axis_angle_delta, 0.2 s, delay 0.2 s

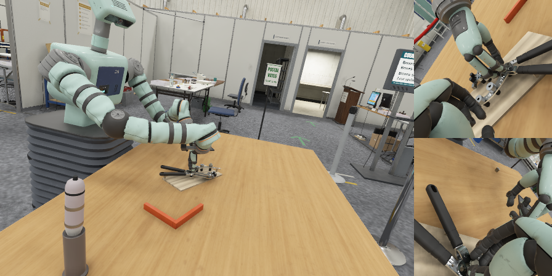R 555 -107 43, 0 -1 -100, -43 90 -1, 5, tips 12 31 104, 20 49 105, 5 49 104. L 508 -5 65, 0 0 -100, -87 49 1, 4, tips 14 -27 90, 15 -52 92, 5 -36 62. Base. Camera 739 -944 449, -16 94 -30, 97 21 14

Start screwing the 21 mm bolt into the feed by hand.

right position: -0.2 -0.1 0.0; rotation: 0.01 -0.01 -1.00 43.8; gripper: 0.4; thumb: 0.0 0.1 0.0; index: 0.0 0.0 0.0; middle: 0.0 0.0 0.0
left position: 0.0 -0.1 0.0; gripper: 0.4; thumb: 0.0 0.0 0.0; index: 0.0 0.0 0.0; middle: 0.0 0.0 0.0
base: 0.0 0.0 0.0
